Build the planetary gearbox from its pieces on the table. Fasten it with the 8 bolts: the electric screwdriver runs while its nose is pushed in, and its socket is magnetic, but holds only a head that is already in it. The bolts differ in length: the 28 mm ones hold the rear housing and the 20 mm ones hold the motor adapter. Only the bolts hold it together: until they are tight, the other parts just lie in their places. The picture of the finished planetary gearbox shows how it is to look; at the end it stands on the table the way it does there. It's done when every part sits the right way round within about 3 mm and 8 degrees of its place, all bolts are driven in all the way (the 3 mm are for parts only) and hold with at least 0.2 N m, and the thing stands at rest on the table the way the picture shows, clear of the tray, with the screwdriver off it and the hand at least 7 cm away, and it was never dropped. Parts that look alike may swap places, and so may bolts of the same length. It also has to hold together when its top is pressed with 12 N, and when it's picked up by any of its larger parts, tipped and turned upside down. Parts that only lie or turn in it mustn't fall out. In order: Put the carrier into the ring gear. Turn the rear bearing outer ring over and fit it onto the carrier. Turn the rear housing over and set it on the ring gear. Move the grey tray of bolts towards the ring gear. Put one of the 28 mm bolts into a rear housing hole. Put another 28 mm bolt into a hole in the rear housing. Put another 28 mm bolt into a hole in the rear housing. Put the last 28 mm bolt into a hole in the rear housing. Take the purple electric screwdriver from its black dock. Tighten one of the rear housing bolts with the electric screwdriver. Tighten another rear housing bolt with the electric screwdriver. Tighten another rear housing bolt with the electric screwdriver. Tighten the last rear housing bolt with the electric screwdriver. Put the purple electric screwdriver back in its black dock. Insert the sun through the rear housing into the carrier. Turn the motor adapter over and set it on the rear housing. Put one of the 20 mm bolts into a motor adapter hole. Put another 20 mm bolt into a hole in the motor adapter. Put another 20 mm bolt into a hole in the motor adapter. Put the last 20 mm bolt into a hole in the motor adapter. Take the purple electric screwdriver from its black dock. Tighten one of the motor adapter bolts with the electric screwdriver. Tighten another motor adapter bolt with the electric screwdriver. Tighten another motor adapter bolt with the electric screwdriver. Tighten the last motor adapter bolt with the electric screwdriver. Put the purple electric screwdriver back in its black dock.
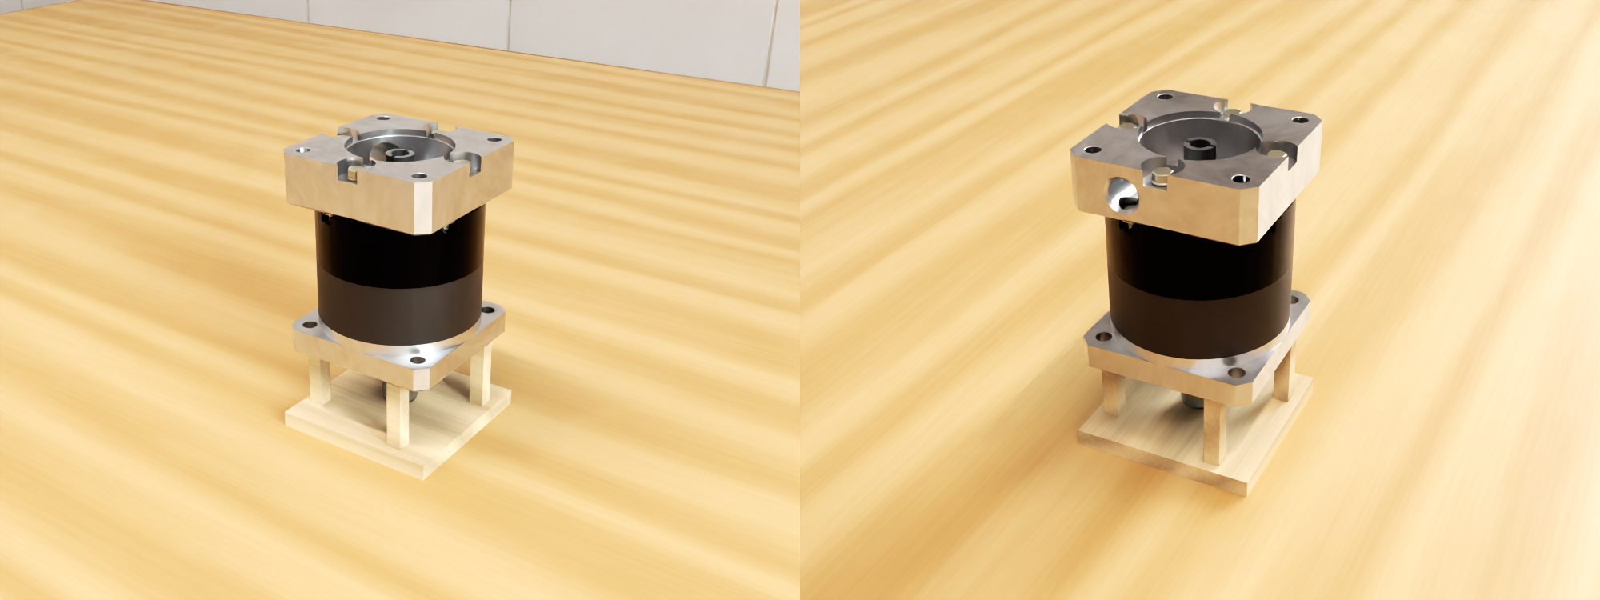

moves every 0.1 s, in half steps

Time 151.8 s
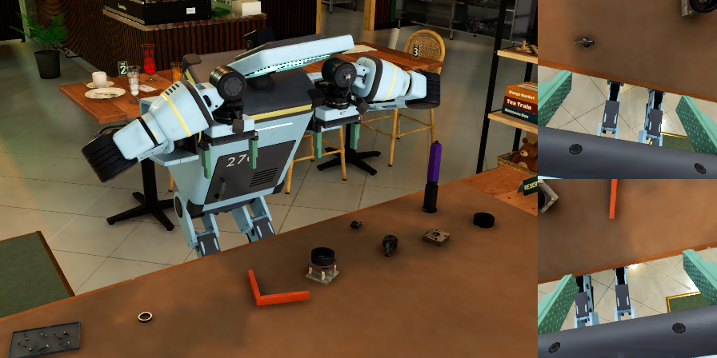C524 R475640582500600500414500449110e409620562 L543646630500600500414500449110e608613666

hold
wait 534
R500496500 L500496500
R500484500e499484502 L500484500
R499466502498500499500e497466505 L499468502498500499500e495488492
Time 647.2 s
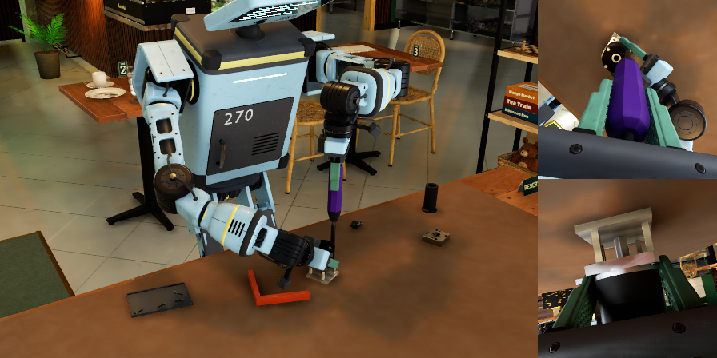C524 R533705587547557567418500557060e441649581 L538648579499600500476500403032e579599644

hold
hold
hold
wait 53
L498498499
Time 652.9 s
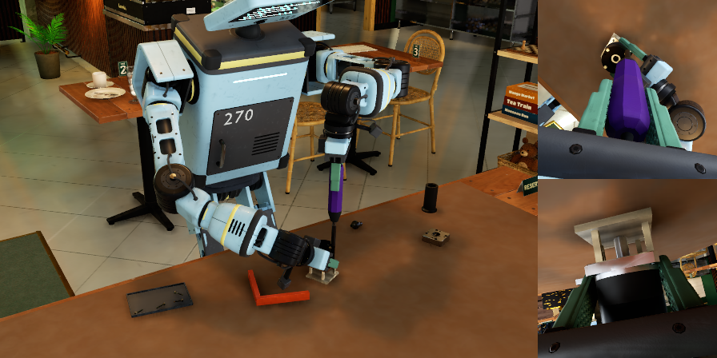C524 R533705587547557567418500557060e441649581 L538648579499600500476500403032e579599644

L497498501
L495498501
L493498503
L493500503
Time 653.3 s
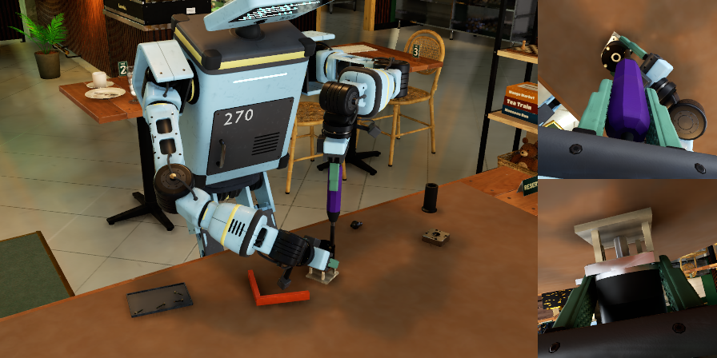C524 R533705587547557567418500557060e441649581 L537648579499600500476500403032e579599644

L495500501
L497502501
L500504500
L500504500
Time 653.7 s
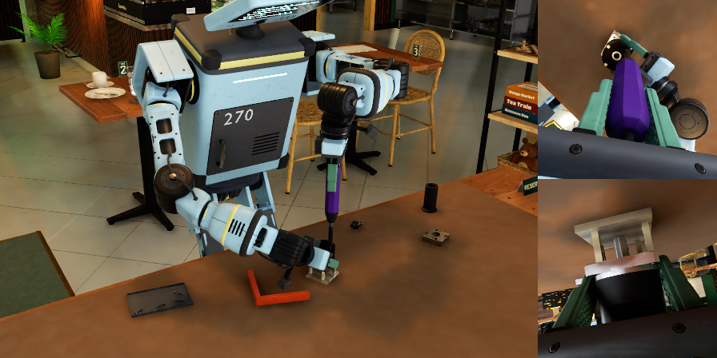C524 R533705587547557567418500557060e441649581 L536649579499600500475500403032e579599644

L500502500
L500502500
L500502500
L500502500
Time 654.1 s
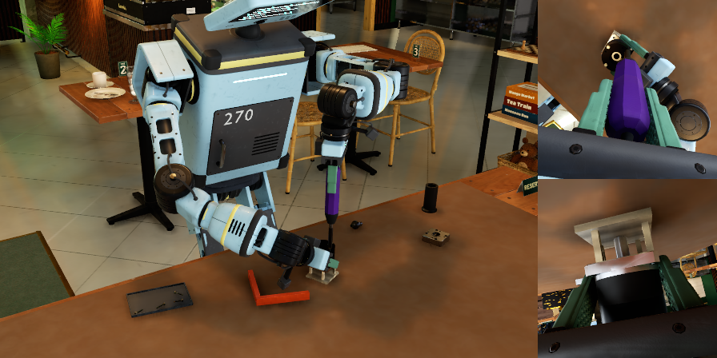C524 R533705587547557567418500557060e441649581 L536650579499600500476500403032e579600644

hold
L501504498
L501506498
L500508500
L500510500
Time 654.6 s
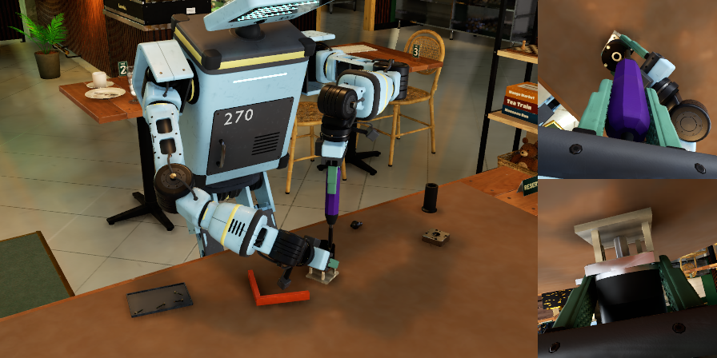C524 R533705587547557567418500557060e441649581 L536650579499600500476500403032e579600644

L500510500
L502510501
L503512499
hold
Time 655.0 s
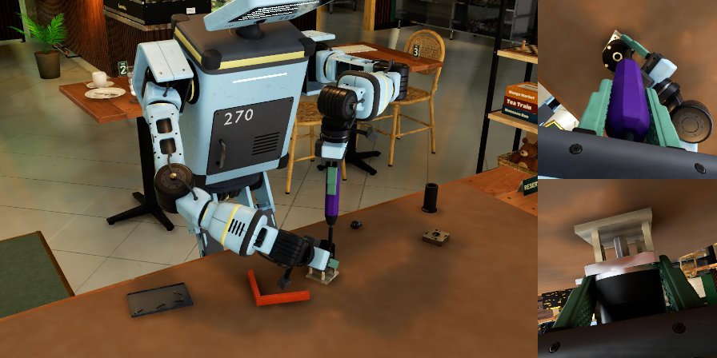C524 R533705587547557567418500557060e441649581 L536651579499600500476500403032e579600644

L500512500
L503512502
hold
hold
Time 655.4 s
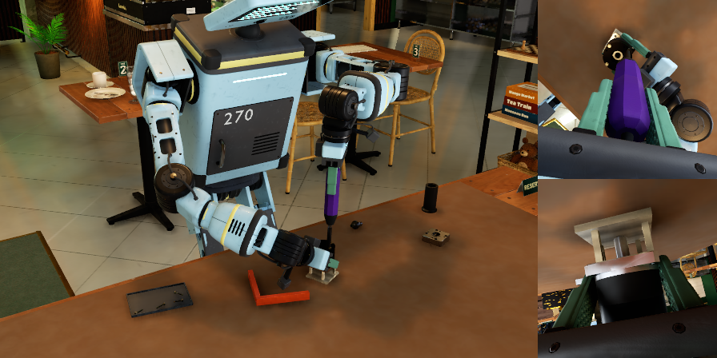C524 R533705587547557567418500557060e441649581 L536651580498600501476501403032e579601644

hold
hold
L502512504
L506514501
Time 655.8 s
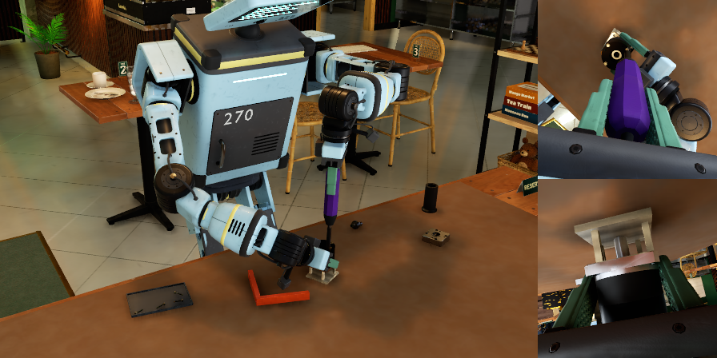C524 R533705587547557567418500557060e441649581 L536651579497600500475499403032e579601644

hold
L498514496
Le502502501
L501514503
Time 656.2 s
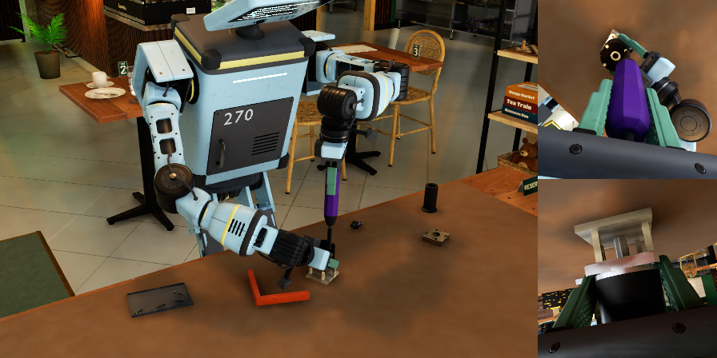C524 R533705587547557567418500557060e441649581 L535651579498600499475499403032e579600644

hold
hold
L499516495
hold
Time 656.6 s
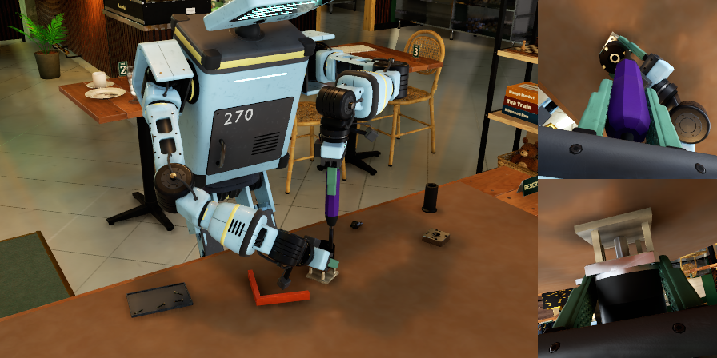C524 R533705587547557567418500557060e441649581 L536651579499600498476498403032e579600644

hold
hold
hold
hold
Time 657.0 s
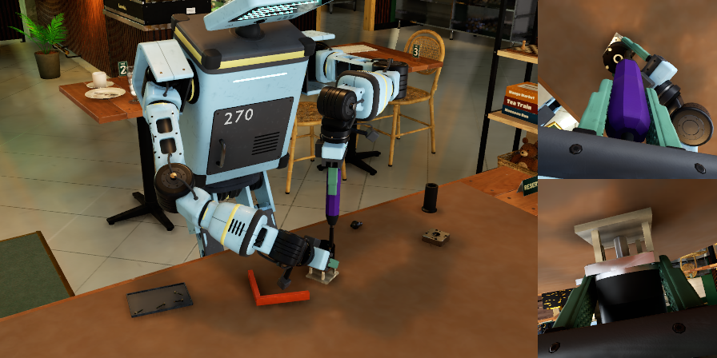C524 R533705587547557567418500557060e441649581 L536651579500600500476500403032e579600643

L499516502
hold
hold
hold
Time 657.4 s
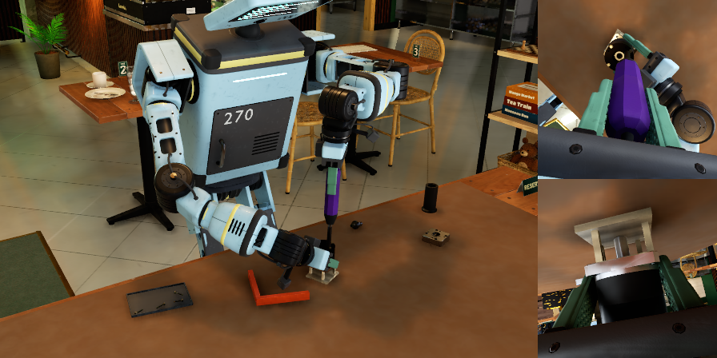C524 R533705587547557567418500557060e441649581 L536651580498600502476501403032e579600644

L497516493
L496516500
hold
hold
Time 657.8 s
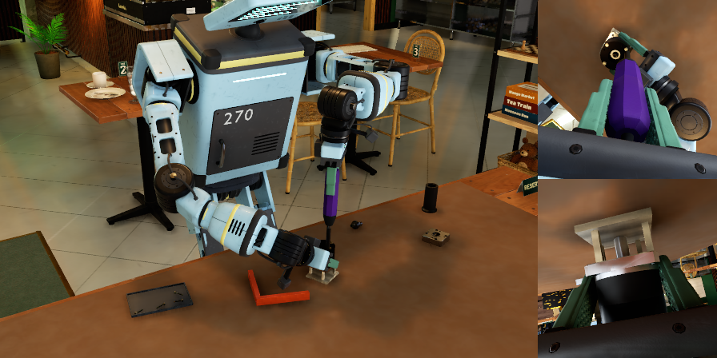C524 R533705587547557567418500557060e441649581 L535651580497600500475499403032e579600644

L505518499
hold
hold
hold
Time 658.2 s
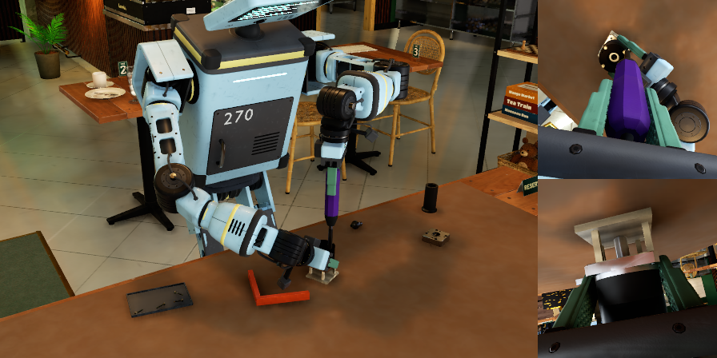C524 R533705587547557567418500557060e441649581 L535651579498600498475498403032e580600644

L505518503
hold
L501518494
hold
